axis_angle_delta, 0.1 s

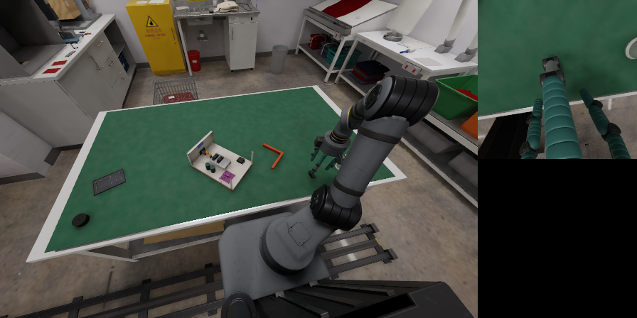R 361 -327 89, 0 2 -100, 55 -83 -2, 80. Base. Camera 12 152 747, 58 -13 -80, -22 -98 0

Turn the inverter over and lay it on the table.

position: -0.1 -0.6 0.0; rotation: -0.62 -0.10 -0.78 0.8
base: 0.0 0.0 0.0
